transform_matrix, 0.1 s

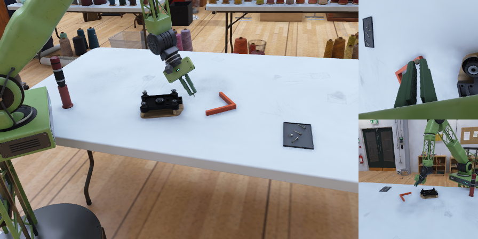R 709 -73 90, 28 -56 -78, -83 27 -48, 8. Base. Camera 283 -1081 653, 29 80 -52, 93 -37 -7
matrix: -0.482 -0.832 0.275 0.709 -0.785 0.270 -0.557 -0.073 0.389 -0.485 -0.783 0.090; gripper: 0.008
base: 0.000 0.000 0.000

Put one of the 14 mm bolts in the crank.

matrix: -0.333 -0.899 0.284 0.691 -0.832 0.138 -0.537 -0.056 0.443 -0.415 -0.794 0.090; gripper: 0.000
